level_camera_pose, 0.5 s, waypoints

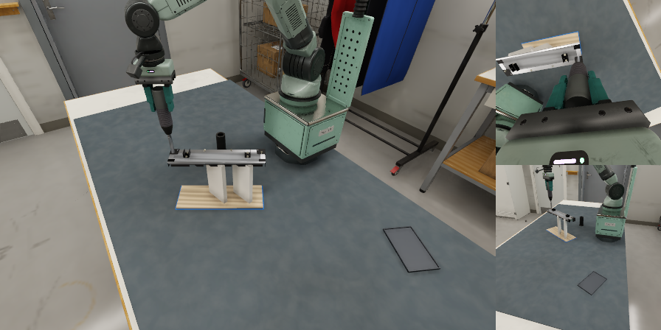R -240 362 686, 1 100 0, -100 1 -1, 37. Camera 1482, 0 65 76, 100 0 0
R440591421501600500400501499037

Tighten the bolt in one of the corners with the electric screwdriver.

R440592421501600500400501499027
